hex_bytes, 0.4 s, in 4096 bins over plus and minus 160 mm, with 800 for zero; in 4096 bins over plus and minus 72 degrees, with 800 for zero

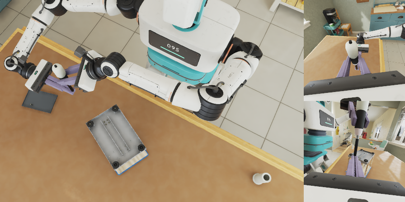R -323 997 404, 91 10 -41, -41 0 -91, 2. L -313 865 401, -78 61 12, 16 1 99, 29. Base. Camera 1220, 0 94 34, 100 0 0

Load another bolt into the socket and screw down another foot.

8107F27FE800800800FFF800800800800800800FFF800800800
